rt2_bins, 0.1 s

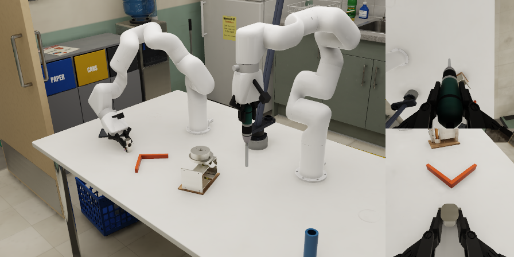R 440 -424 48, 0 82 -57, 100 0 0, 27. L 403 280 371, 1 1 -100, 97 -24 1, 33. Camera 1446 1161 953, -61 -67 -42, -73 69 -5

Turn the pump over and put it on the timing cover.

0 128 128 130 128 128 128 255 128 128 128 128 128 128 255
